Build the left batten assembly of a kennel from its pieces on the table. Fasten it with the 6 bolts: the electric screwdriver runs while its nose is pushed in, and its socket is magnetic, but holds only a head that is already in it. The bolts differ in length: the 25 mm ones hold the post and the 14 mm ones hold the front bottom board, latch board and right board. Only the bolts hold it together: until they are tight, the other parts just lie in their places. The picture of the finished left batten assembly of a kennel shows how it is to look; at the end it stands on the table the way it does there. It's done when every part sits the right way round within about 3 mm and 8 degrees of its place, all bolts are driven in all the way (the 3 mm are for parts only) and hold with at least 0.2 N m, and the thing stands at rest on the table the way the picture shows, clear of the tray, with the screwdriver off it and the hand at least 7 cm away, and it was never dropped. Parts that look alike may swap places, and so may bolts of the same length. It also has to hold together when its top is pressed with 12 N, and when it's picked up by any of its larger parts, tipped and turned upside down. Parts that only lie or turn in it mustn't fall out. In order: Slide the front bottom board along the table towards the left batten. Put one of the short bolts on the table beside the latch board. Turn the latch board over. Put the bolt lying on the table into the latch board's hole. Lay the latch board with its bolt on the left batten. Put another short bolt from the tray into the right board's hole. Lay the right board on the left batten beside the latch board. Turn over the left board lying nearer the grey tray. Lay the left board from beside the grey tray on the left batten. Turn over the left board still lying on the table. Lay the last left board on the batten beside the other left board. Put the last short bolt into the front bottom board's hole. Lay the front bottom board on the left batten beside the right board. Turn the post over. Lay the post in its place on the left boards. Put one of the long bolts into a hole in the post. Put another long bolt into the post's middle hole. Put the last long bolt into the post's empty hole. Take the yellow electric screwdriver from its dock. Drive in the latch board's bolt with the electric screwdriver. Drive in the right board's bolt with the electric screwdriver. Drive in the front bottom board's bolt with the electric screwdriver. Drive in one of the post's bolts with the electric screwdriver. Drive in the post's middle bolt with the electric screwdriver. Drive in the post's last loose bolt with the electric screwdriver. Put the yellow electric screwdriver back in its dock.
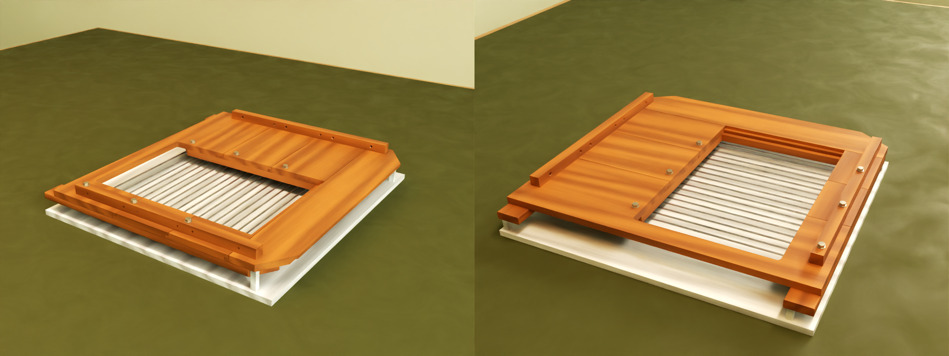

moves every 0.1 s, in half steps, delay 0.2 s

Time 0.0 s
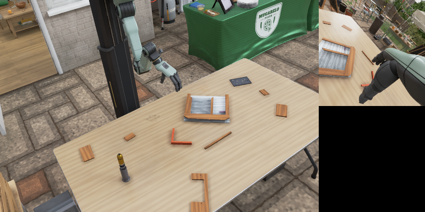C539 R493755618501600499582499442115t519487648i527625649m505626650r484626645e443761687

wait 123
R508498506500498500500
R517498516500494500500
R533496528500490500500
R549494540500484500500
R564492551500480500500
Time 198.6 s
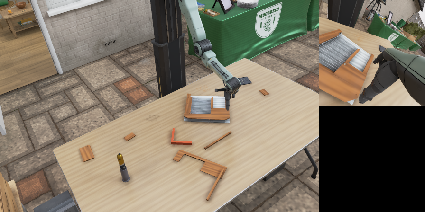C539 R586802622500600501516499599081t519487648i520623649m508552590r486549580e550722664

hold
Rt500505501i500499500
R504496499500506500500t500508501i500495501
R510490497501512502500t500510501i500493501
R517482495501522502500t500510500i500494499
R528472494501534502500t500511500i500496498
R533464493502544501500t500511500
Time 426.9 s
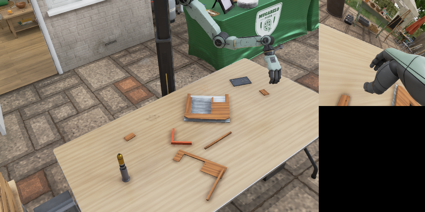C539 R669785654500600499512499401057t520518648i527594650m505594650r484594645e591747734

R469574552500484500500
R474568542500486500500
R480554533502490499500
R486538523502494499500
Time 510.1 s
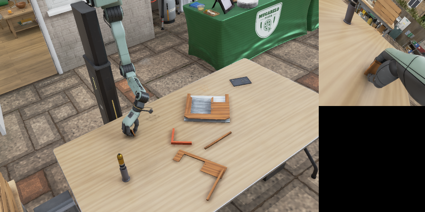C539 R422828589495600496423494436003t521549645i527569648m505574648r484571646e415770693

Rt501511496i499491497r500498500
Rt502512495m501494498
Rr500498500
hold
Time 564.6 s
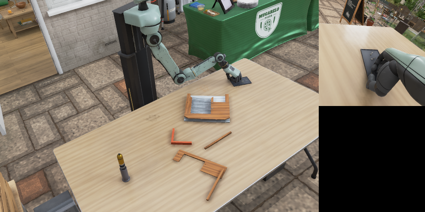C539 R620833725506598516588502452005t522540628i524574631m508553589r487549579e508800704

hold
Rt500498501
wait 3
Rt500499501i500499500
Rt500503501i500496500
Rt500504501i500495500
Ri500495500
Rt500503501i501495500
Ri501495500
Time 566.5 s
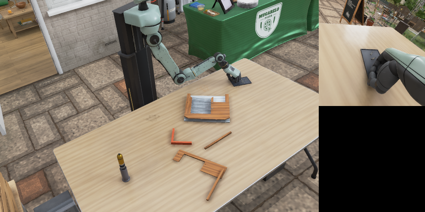C539 R620833725506598516588502452000t522548629i525563631m508553589r487549579e508800704

Rr500500497
Rm500499498
hold
Rm500500499
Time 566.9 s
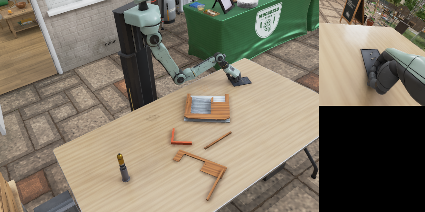C539 R620833725506598516588502452000t522547628i525562630m508553585r487549576e508800704

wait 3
R500500500t500501500
R500496500i500499500
R499490498m500500501r500500501
R496482493
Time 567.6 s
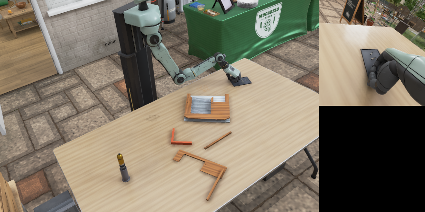C539 R620833725506598516588502452000t522547628i525562630m508553584r487549575e508800704

R489476484m500500502
R485474477r500500501
R485480477
R491488482
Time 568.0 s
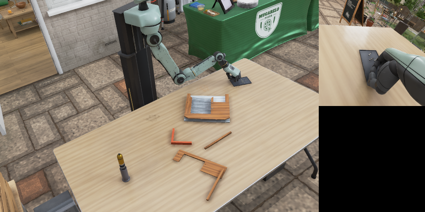C539 R619830724506598516588502452000t522547628i525562631m508553585r487549576e508800703

R495494491
hold
R500500500
hold
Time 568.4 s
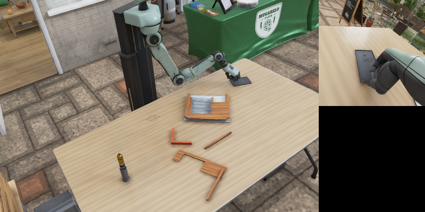C539 R617826719506598516588502452000t522547628i525562631m508553586r487549576e506801702

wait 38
R500492500
R500484500
R499472496
R495462491
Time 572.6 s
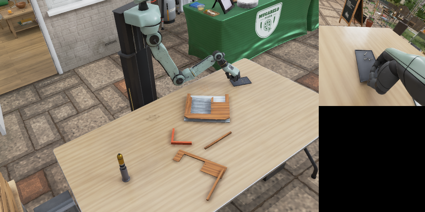C539 R617826719506598516588502452000t522547628i525562631m508553586r487549576e506801702

R490458478500502500500
R481462462
R471470442500504500500
R463478425500504500500
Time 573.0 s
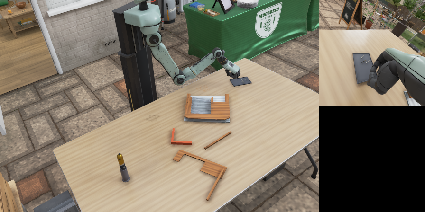C539 R616818717507598516587502452000t522547628i525562631m508553586r487549576e508800702

R459482414500506500500
R458486408499506502500
R458488408499506502500
R456488408498506501500
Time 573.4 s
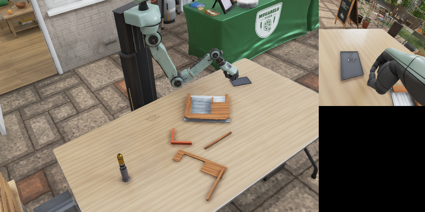C539 R608813701508598516586502448000t522547628i525562631m508553586r487549576e503803696

R456488408498506501500
R456490408498506501500
R456492408498506501500
R456492410498506501500
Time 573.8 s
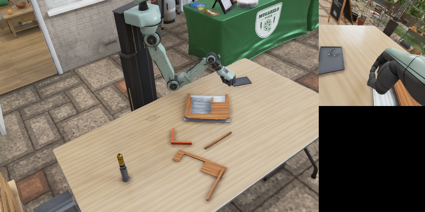C539 R599810680508598515583502445000t522547628i525562631m508553586r487549576e497805690

R456490410498506501500
R456492408499506502500
R455494407499506502500
R455494407498506501500
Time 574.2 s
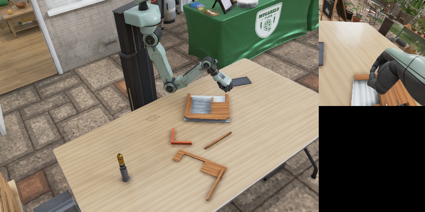C539 R589808660509599514581501441000t522547628i525562631m508553586r487549576e492806686

R455494407498506501500
R456494408498506501500
R456496408498506501500
R456496408498506501500
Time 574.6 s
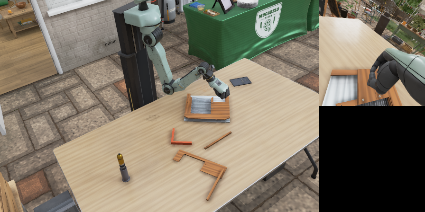C539 R579806639510599514578501438000t522547628i525562631m508553586r487549576e490806680

R456496408498506501500
R456496408498506501500
R456496408498508501500
R456496410498508501500
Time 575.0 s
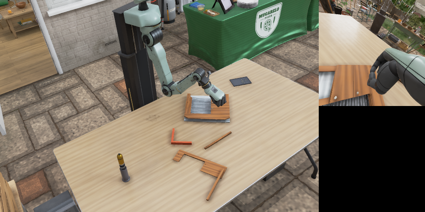C539 R570805618510599513576501435000t522547628i525562631m508553586r487549576e489805673

R456496410498506501500
R457496406498506501500
R457496406498506501500
R458496408498506501500
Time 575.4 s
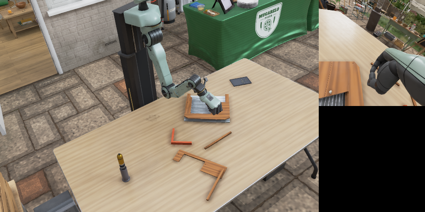C539 R560805598511599512572500431000t522547628i525562631m508553586r487549576e489802664

R456496408498506501500
R456498408498506501500
R456500408498508501500
R456500408498508501500
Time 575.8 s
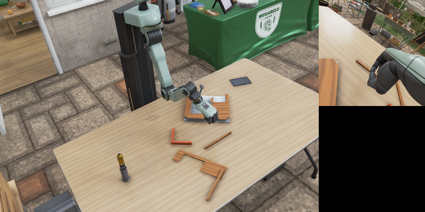C539 R551804577511599511569500428000t522547628i525562631m508553586r487549576e488798652

R454502409498506501500
R454502409498506501500
R456504410496506501500t501501500
R458504410496506501500
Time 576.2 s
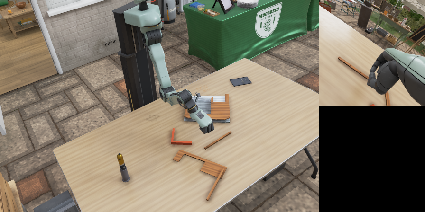C539 R542804559512599511566500425000t522547628i525562631m508553586r487549576e486792640

R458504408498508499500
R458504408498508499500
R456506408496506501500
R458506408496506501500
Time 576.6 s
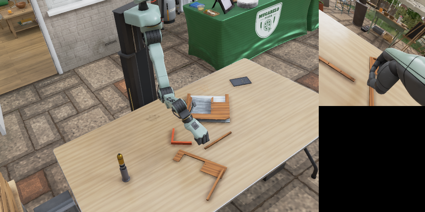C539 R531805536512599510562500422000t523547629i525562631m508553586r487549576e483784627

R459506414496506501500
R461506420496506501500
R463506427496506501500
R470504436
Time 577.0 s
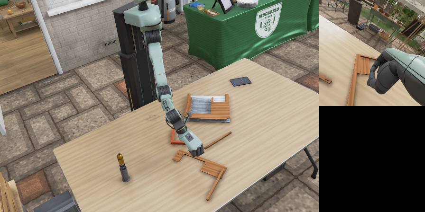C539 R522807515512599509559500419000t523547629i525562631m508553586r487549576e480771614

R477504446498504499500
R485502461498504499500
R491500475496504501500
R497500488t499500500
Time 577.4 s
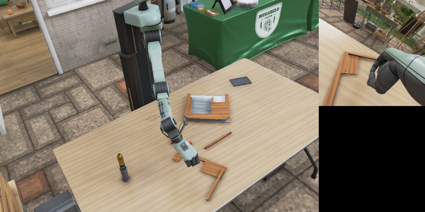C539 R515808502512599508557500418000t523547629i525562631m508553586r487549576e477756604

hold
hold
Rt500501500
hold
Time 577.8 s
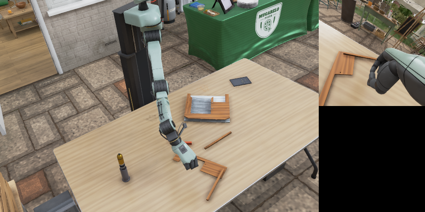C539 R513808497513599507555499417000t522547629i525562631m508553586r487549576e477752601

hold
hold
hold
hold
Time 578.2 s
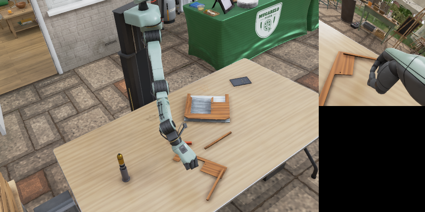C539 R513808497513599507555499417000t522547629i525562631m508553586r487549576e477752602

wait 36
R498498501 B502500497
R484498496500502500500 B507500486
R457500487500506500500 B513500473
R439502484502508499500 B516500468
R458502491 B513500475
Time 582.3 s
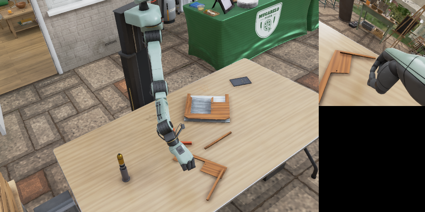C539 R506808494513599506552498414000t522547629i525562631m508553586r487549576e476752600

R502500501500500500500 B506500488
R544498510498494501500
R558496513498492501500
R541500507
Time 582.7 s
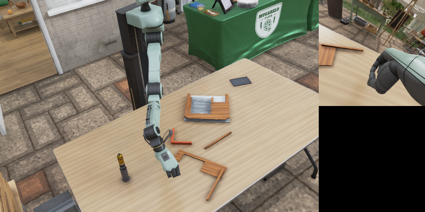C539 R492808487514599506545499411000t522547629i525562631m508553586r487549576e468750595

R521502500500498500500
hold
hold
hold
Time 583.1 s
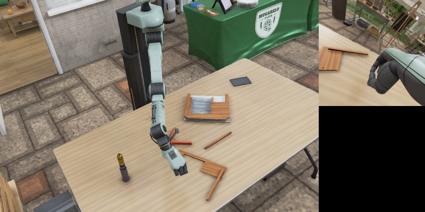C539 R499808488513599506548499412000t522547629i525562631m508553586r487549576e472752596

hold
hold
hold
hold
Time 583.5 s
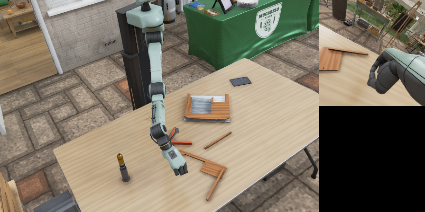C539 R500808488513599505548498412000t522547629i525562631m508553586r487549576e472752595

hold
R506502507
R514510521500498500500
R525524539498494501500
R538538556498494501500
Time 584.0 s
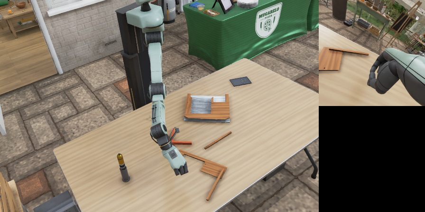C539 R500808490513599505548498412000t522547629i525562631m508553586r487549576e472753596

R545550566500492500500
R545558566500492500500
R542560561498492501500
R539560558500492500500
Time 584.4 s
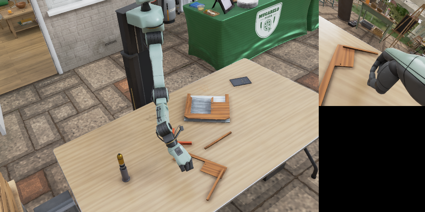C539 R507816500513599505552498415000t522547629i525562631m508553586r487549576e476769606

R531554545
R518546526500498500500
R507534509500498500500
R501520502
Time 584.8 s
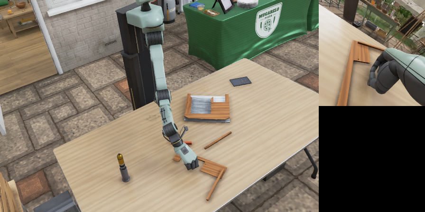C539 R516830513512599504556497417000t522547629i525562631m508553586r487549576e479781617

R500508500
R500504500
hold
hold
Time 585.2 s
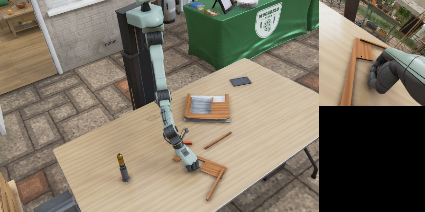C539 R516834514512599505557497418000t522547629i525562631m508553586r487549576e479782619

hold
hold
hold
hold
hold
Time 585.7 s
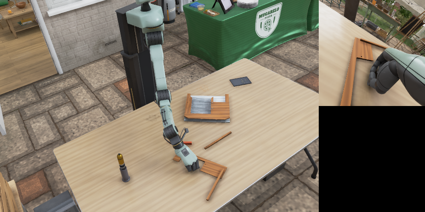C539 R516834514512599505557497418000t522547629i525562631m508553586r487549576e479782618

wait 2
Rt500499500i500501500
hold
Rt500498500i500502500
hold
Rt500495500i499505500
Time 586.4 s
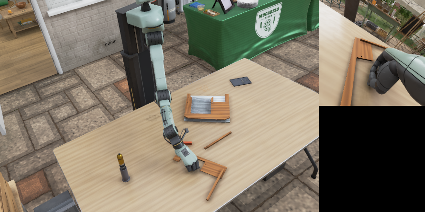C539 R516834514512599505557497418000t522547628i525563630m508553586r487549576e479782618

Rt500491501i498509500m500500501r500500501
Rt501491501i499508500m500500502r500500502
Rt500493501i499504500r500500503
Rt500495501m499500502
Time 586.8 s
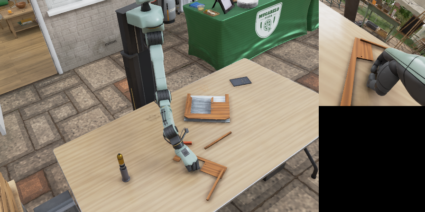C539 R516834514512599505557497418001t522541628i524570630m508553587r487549577e479782618

Rt500497501i500499500
hold
Rt500499501m500500501
Rt500500501
hold
Rt500501501
hold
Rt500501501
Rt500501500
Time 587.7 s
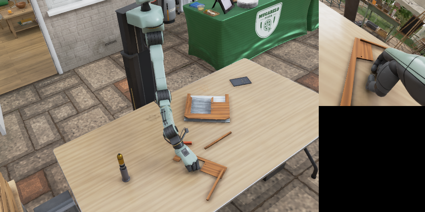C539 R516834514512599505557497418005t522538629i524572630m508552589r487549580e479782618

Rt500501500
Rt500502500
hold
R500500500
R500498500
R497494497t499500500
R492488492503496495500
R484486488507494490500t500501500
R476490482511492487500
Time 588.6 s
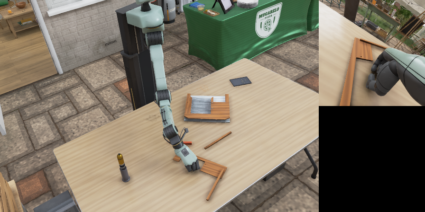C539 R516833513512599505557497418003t522540629i524572630m508552589r487549580e479782618

R475492478510490485500
R481492483507492488500
R487494491504496493500
hold
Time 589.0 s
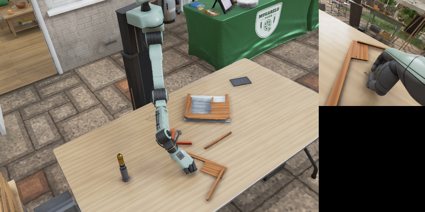C539 R511831510521597513562497422002t522541629i524572630m508552589r487549580e474773609

R498498501
R500500500500500500500
hold
hold
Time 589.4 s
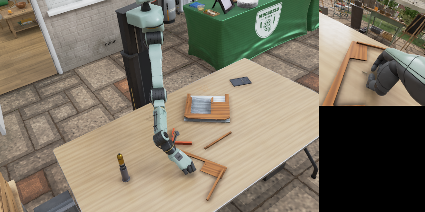C539 R510830509523596515563497422002t522541629i524572630m508552589r487549580e473770606

hold
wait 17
R503502503
R508504508500498500500
R514506513
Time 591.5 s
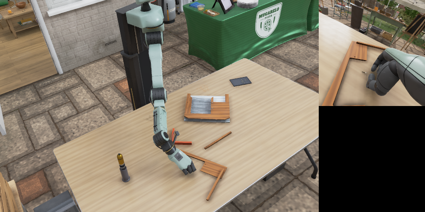C539 R510830509523596515563497422002t522541629i524572630m508552589r487549580e473769606

R518508514500496500500
R516510512
R508512508
R503510503
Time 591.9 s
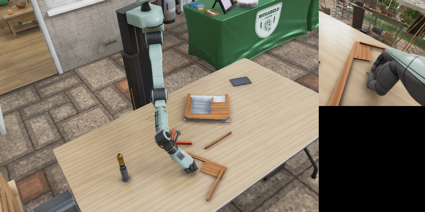C539 R513832512523596515565497424002t522541629i524572630m508552589r487549580e474771608

R502506499
hold
R500500500
hold
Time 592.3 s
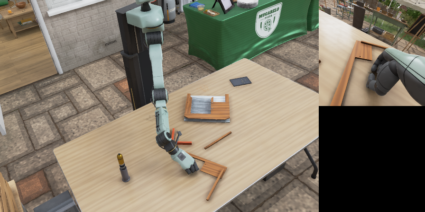C539 R514834512523596516565497424002t522541629i524572630m508552589r487549580e474772609

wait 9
Rt500502500i500498500
Rt500505500i501495500
hold
Rt500504500i501495500
Rt500503500i500495500
Rt500499500i499500500
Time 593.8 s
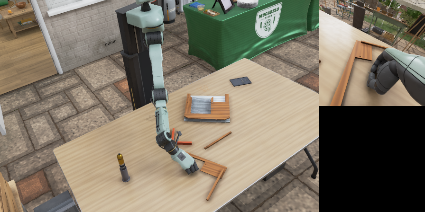C539 R514834512523596515565497424000t522545629i525568631m508552589r487549580e474772609

Rt500501498i500498498m500500498r500500499
Rm500500496r500500496
Rt500503499i500497499
R500498500m500500496r500500496
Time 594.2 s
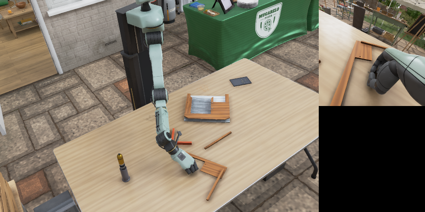C539 R514833512523596515565497424000t522546629i525566631m508553589r487549579e474772609

R500496500m500500496r500501497
R500496500r500501497
R501496502m500500498
hold
